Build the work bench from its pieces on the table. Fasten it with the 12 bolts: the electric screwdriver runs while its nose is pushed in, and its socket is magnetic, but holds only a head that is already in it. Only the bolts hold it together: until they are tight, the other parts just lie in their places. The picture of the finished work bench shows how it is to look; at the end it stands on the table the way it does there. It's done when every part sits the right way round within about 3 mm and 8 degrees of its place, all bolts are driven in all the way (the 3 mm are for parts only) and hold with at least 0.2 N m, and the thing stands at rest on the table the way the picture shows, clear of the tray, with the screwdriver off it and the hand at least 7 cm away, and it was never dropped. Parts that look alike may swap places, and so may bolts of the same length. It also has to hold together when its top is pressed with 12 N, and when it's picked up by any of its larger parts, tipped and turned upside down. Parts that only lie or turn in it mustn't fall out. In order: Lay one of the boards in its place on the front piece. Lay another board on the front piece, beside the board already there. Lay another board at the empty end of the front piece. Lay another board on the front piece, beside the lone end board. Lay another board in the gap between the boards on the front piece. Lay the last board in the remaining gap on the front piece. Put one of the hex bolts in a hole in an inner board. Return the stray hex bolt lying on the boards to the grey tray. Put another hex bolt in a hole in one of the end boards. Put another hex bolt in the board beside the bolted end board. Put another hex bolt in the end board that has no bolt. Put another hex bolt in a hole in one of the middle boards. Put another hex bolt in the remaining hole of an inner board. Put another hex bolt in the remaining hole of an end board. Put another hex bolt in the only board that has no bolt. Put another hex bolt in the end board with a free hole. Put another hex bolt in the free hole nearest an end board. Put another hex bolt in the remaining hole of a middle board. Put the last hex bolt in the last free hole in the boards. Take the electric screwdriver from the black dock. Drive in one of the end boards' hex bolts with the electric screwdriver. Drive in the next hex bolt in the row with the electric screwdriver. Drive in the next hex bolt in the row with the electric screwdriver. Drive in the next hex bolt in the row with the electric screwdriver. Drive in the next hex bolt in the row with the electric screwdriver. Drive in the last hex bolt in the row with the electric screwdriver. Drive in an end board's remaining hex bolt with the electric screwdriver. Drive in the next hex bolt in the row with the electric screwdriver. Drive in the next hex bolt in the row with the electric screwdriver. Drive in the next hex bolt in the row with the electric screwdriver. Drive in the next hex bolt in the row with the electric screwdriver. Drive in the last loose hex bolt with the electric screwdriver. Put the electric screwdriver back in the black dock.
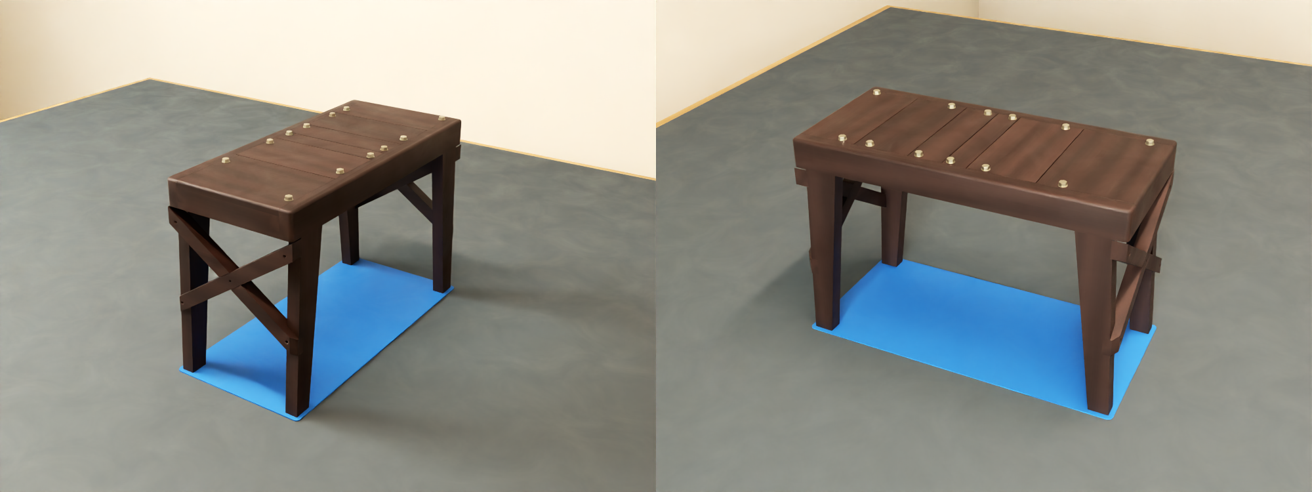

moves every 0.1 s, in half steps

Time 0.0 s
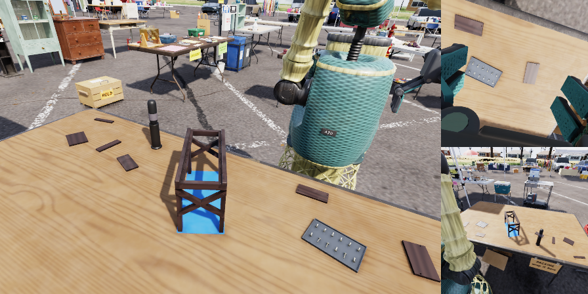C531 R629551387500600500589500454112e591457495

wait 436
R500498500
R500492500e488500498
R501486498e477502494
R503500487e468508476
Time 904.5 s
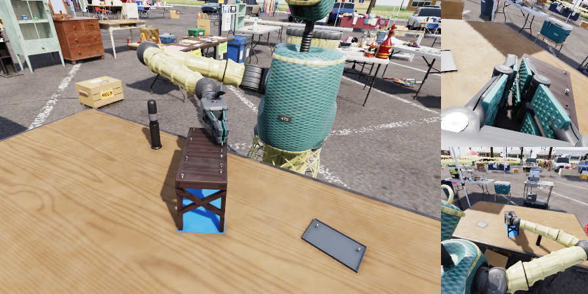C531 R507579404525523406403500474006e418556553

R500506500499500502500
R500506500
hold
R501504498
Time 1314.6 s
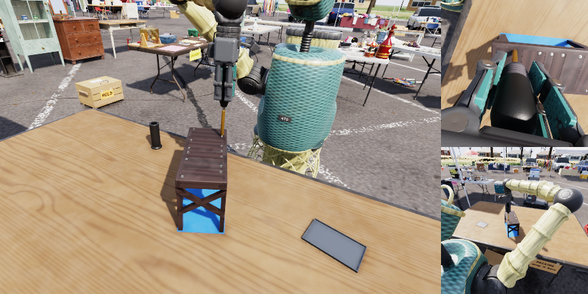C531 R508553418500600500479500402033e459489528

R504498501
hold
R502500501
R500502500
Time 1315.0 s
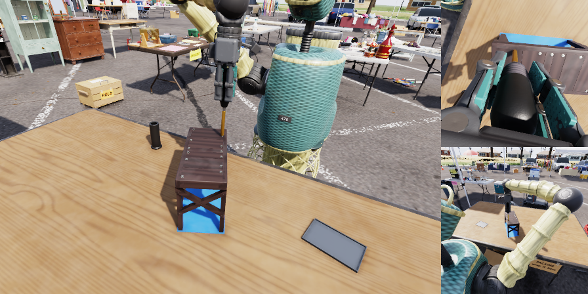C531 R508553418499600500479499402033e459488528

R500504500
R500506500
R500508500
R500508500
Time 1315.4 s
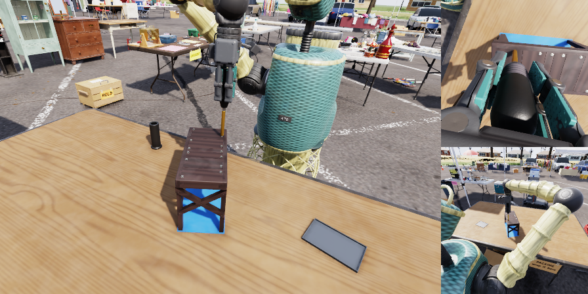C531 R508554418499600499479499402033e459489528

R500508500
R501508498
R501510498
hold
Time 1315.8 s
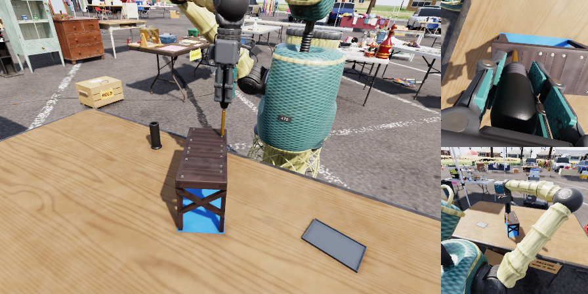C531 R508554418499600500479499402033e459488528

R500510500
hold
hold
hold
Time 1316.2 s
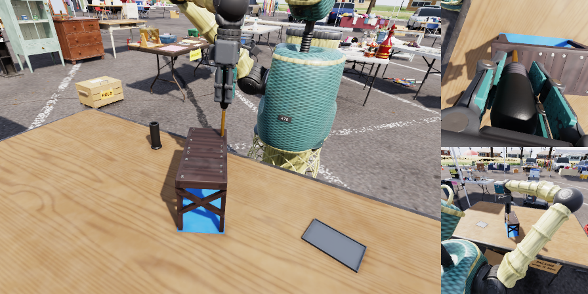C531 R508554418499600499479499402033e459489528

hold
hold
hold
R501508498
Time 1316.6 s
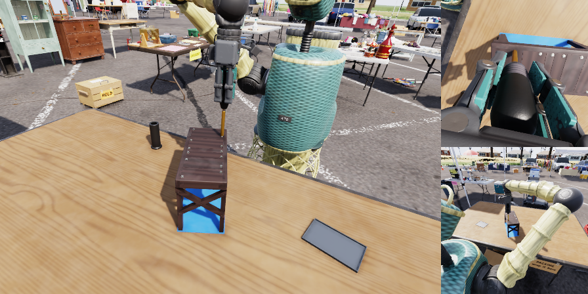C531 R508555418499600499479499402033e459489528

hold
hold
R500510500
hold
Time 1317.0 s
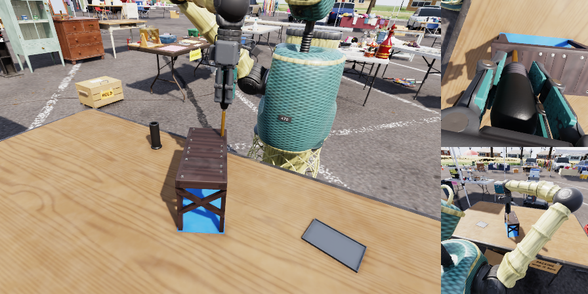C531 R508555418499600499479499402033e459488528

hold
hold
hold
hold
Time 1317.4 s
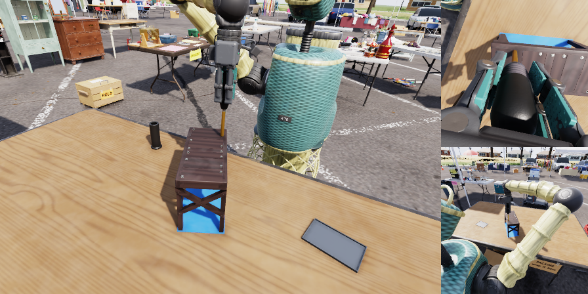C531 R508555418499600499479499402033e459489528

R500510500
hold
hold
hold
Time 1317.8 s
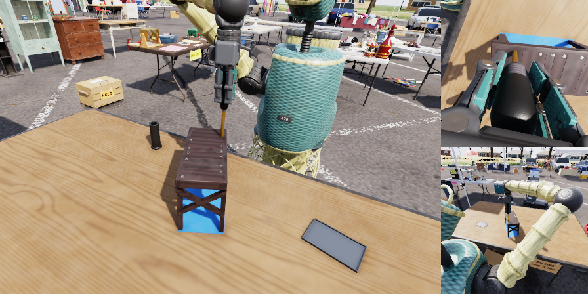C531 R508555418499600499479499402033e459489528

hold
hold
hold
R501510498
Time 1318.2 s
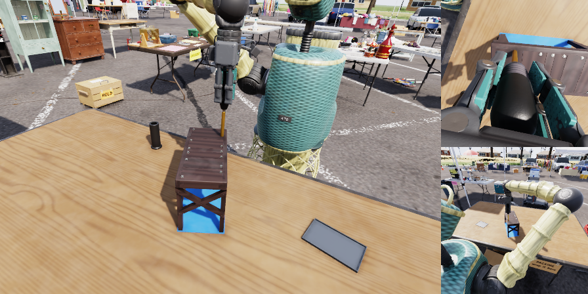C531 R508555418499600499479499402033e459489528

hold
hold
hold
hold
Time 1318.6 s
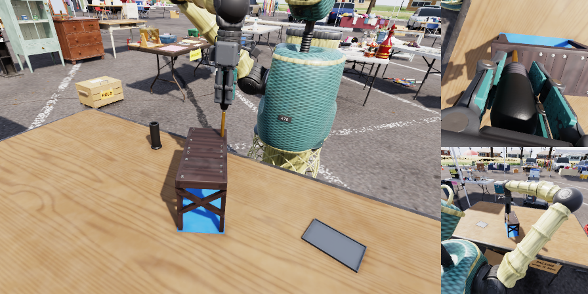C531 R508555418499600500479499402033e459488527

hold
hold
R500510500
hold
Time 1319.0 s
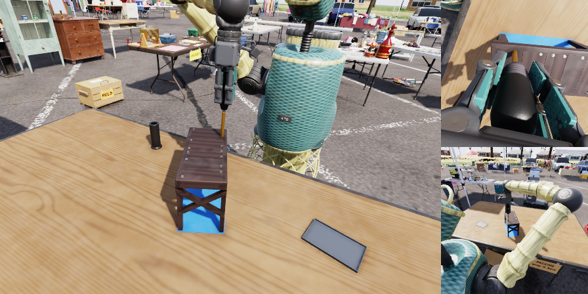C531 R508555418499600500479499402033e459489528

hold
hold
hold
hold
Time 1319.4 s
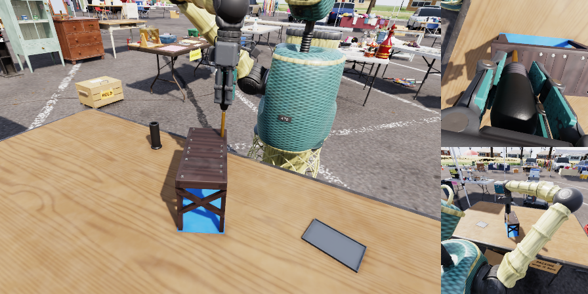C531 R508556418499600499479499402033e459489528

hold
R501510498
hold
hold
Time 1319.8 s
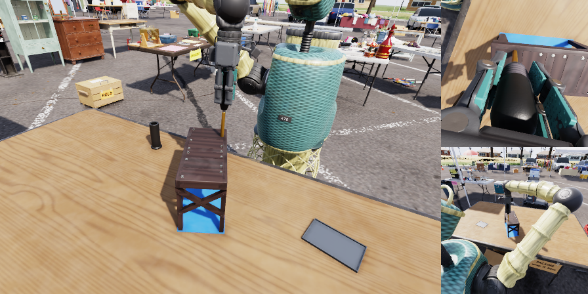C531 R508556418498600500479499402033e459488527

R500510500
hold
hold
hold
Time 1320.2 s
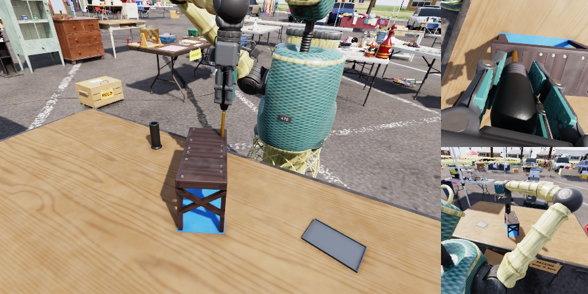C531 R508556418499600499479499402033e459489528

hold
hold
hold
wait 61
R500508500
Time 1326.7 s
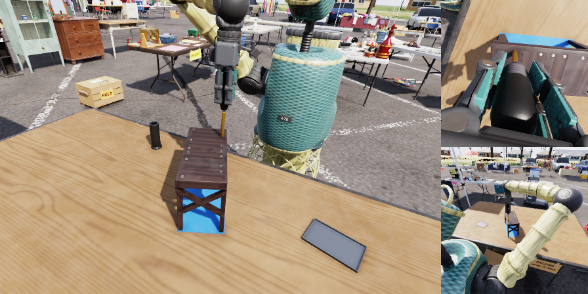C531 R508556418499600499479499402033e459489528

R500502500e493508496
R500496500
R500490500
R501482498
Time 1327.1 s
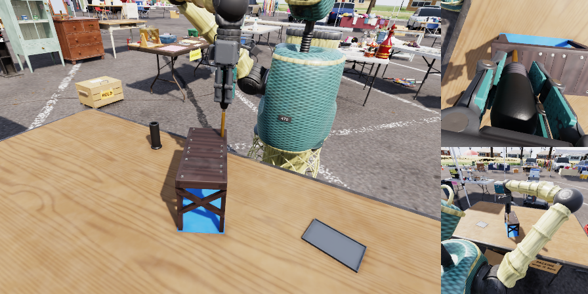C531 R508555418499600500479499402033e458489528

R501468498
R496460505
R476466522e488504527
R452476538
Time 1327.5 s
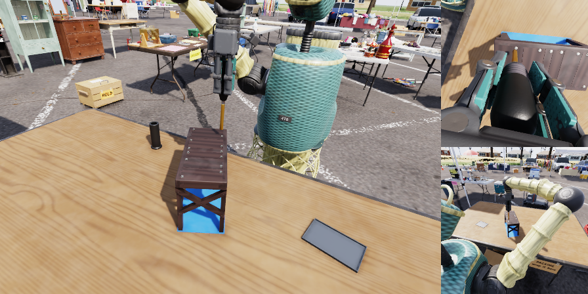C531 R506548420499600500479500402033e458488531

R431488555e460524563
R422494562
R418498567e454536577
R418500567
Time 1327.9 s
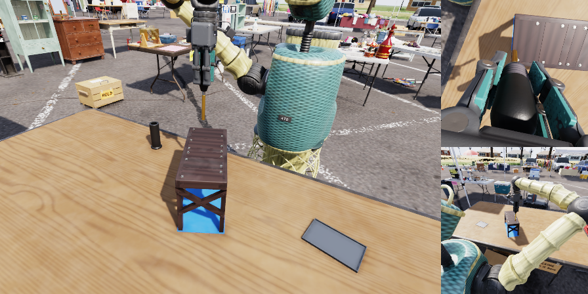C531 R490546433500600499479499402033e449495546

R417500566e460542573
R415498565
R414496566e467550571
R414498569
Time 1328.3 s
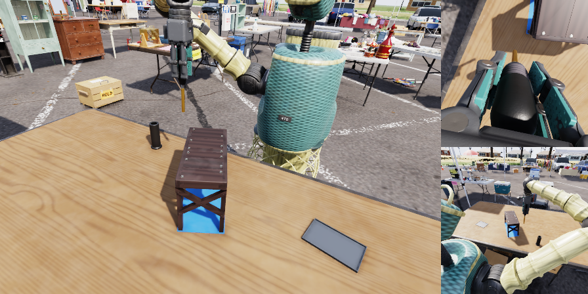C531 R473546445500600499479499402033e440505562

R415498567e469554568
R418498567
R418500567
R421506564e477560556
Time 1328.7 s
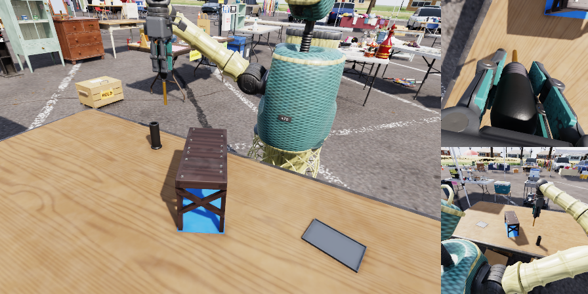C531 R452547461500600499479499402033e434517578

R427520556
R440540547
R462556533
R480566517e483554520
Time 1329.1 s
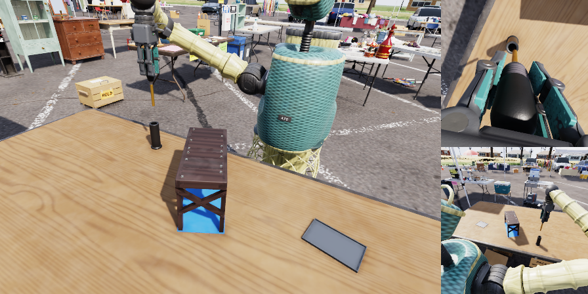C531 R439555472500600499479499402033e430531587

R492568506
R499570502
R503566500
R504564498
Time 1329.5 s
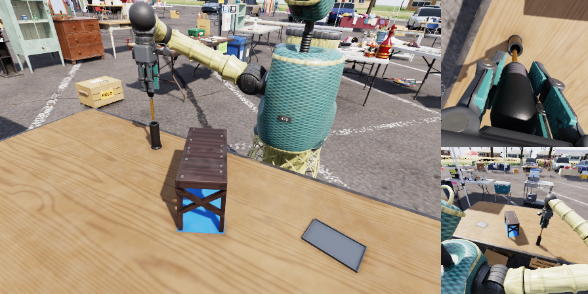C531 R438570473499600500479500402033e427539589

R501560498
R502558501
R503554500
R503554500e492532504
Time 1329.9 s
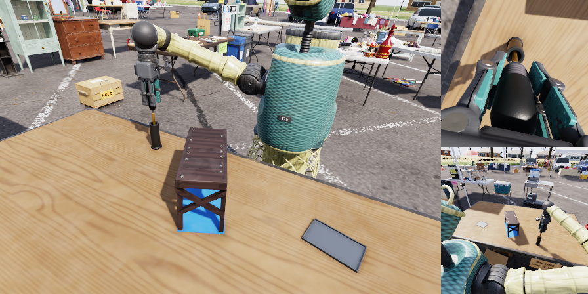C531 R438584473499600500479500402033e426545591

R501550498
R500546500
R502532501
R503520500
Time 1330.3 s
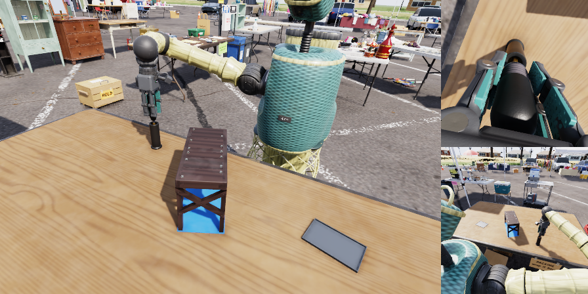C531 R438594472500600500479500402033e424550591

R503514500
R500512500
R500512500
R503512500
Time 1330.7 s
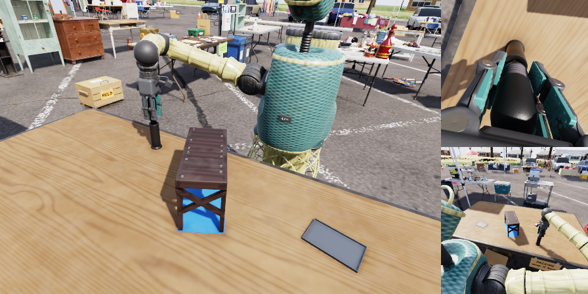C531 R438597472500600500479500402033e424551591

R503510500
R503506500
hold
hold
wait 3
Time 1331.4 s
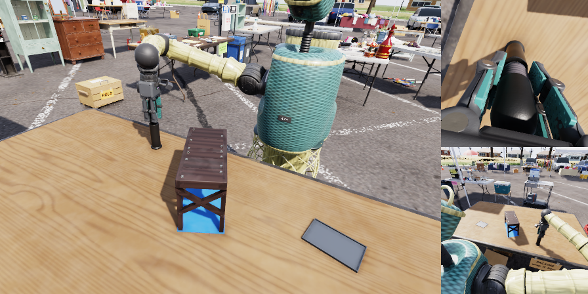C531 R438600472499600500479500402033e424552592

R503500500500500500525
hold
hold
R500500500
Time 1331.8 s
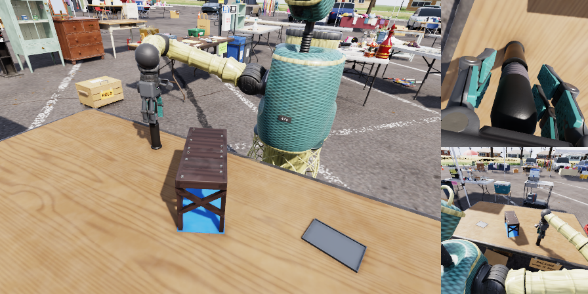C531 R438600472499600500479499402058e424552592

R500498500
R500492500
R500482500
R501466498
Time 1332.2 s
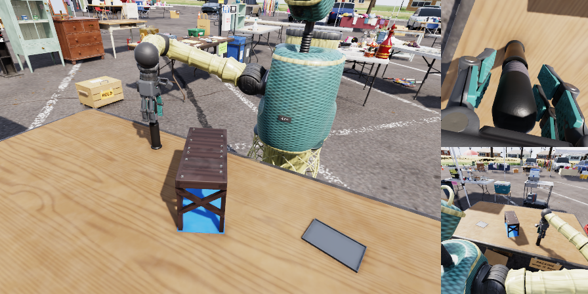C531 R438598472499600500479500402058e424551592

R503452500
R503440500
R502432501
R500430500e504474493
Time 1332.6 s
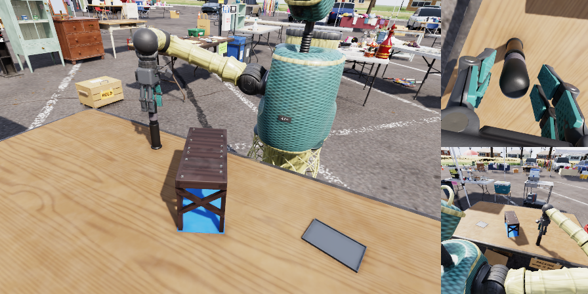C531 R438586472499600499479499402058e425546591

R502430501
R503436500
R504444498
R503458500
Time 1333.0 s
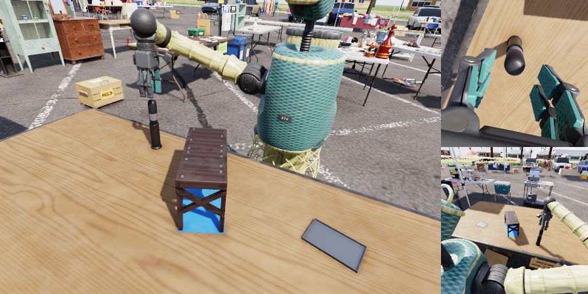C531 R438572472499600499479499402058e427540590

R500474500
R500488500
R501496498
hold
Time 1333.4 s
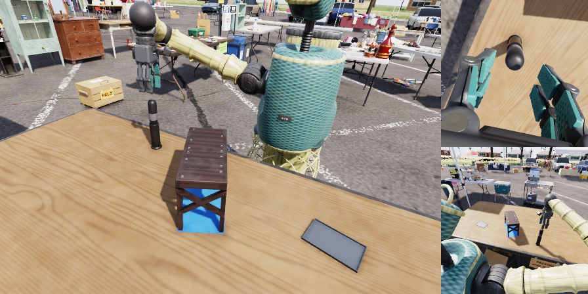C531 R438569473499600500479500402058e427538589

hold
hold
hold
hold
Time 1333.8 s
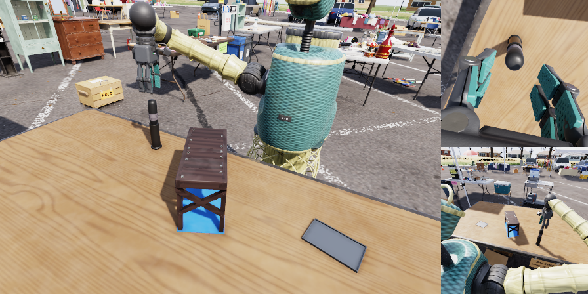C531 R438569472499600500479500402058e427538589

hold
hold
hold
hold
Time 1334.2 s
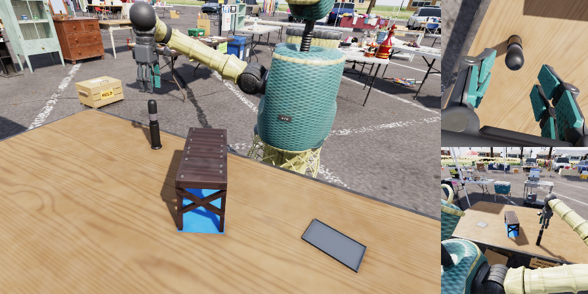C531 R438569472499600500479500402058e427538589

done
